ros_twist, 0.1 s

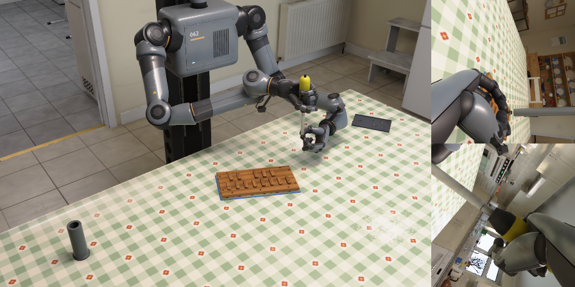R 652 71 278, 99 -6 -12, 7 99 11, 0, tips 38 57 105, 24 36 71, 6 36 70, -12 32 64. L 577 95 110, -25 -94 25, -80 35 50, 0, tips 18 -41 107, 24 -52 108, 6 -44 68, -13 -41 61. Base. Camera 1553 -824 950, -72 43 -55, 52 86 -2

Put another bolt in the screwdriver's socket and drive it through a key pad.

right_twist: {linear: {x: 0.000, y: 0.000, z: -0.010}, angular: {x: 0.00, y: 0.00, z: 0.00}}
right_gripper: {position: 0.000}
right_thumb: {thumb_x: 0.000, thumb_y: 0.000, thumb_z: 0.000}
right_index: {index_x: 0.000, index_y: 0.000, index_z: 0.000}
right_middle: {middle_x: 0.000, middle_y: 0.000, middle_z: 0.000}
right_ring: {ring_x: 0.000, ring_y: 0.000, ring_z: 0.000}
left_twist: {linear: {x: 0.000, y: 0.000, z: 0.000}, angular: {x: 0.00, y: 0.00, z: 0.00}}
left_gripper: {position: 0.000}
left_thumb: {thumb_x: 0.000, thumb_y: 0.000, thumb_z: 0.000}
left_index: {index_x: 0.000, index_y: 0.000, index_z: 0.000}
left_middle: {middle_x: 0.000, middle_y: 0.000, middle_z: 0.000}
left_ring: {ring_x: 0.000, ring_y: 0.000, ring_z: 0.000}
cmd_vel: {linear: {x: 0.000, y: 0.000}, angular: {z: 0.00}}
